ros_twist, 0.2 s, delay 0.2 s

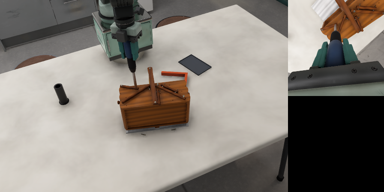R 453 -113 327, 7 -1 -100, 71 70 4, 34. Camera 1240 -337 920, -67 22 -70, 39 92 -8

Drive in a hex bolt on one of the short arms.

twist: {linear: {x: 0.000, y: 0.000, z: 0.000}, angular: {x: 0.00, y: 0.00, z: 0.00}}
gripper: {position: 0.000}
